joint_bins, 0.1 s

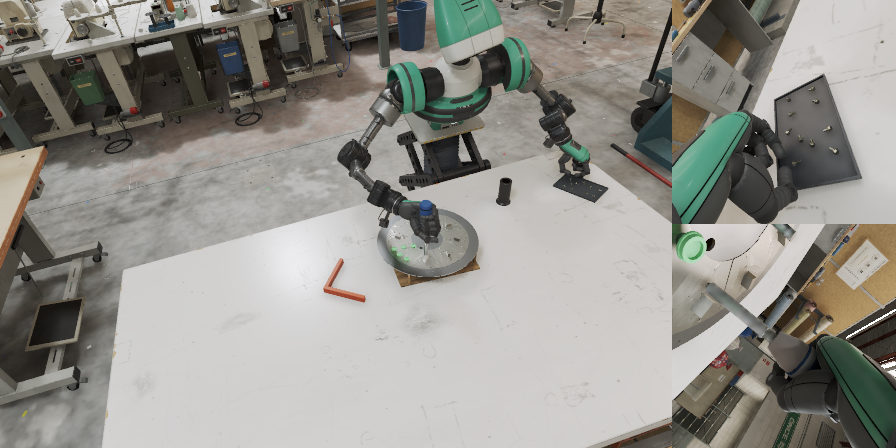R joints 44 52 -12 83 107 -38 -145, 718 -379 174, 99 -9 -8, 8 99 -14, 0, tips 36 64 103, 20 36 70, 6 35 70, -9 31 66, -21 29 64. L joints 24 44 -21 133 11 -110 74, 457 270 11, 0 0 -100, -74 -68 0, 3, tips 17 -34 106, 18 -60 108, 7 -44 74, -10 -40 66, -21 -39 59. Torso joints 149. Base. Camera 1561 -770 1064, -75 12 -66, 26 96 -13

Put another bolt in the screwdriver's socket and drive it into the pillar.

128 128 128 128 128 128 128 0 128 128 128 128 128 128 127 128 127 128 128 128 128 128 128 128 128 128 128 128 128 128 6 128 128 128 128 128 128 128 128 128 128 128 128 128 128 128 128 128 128 128
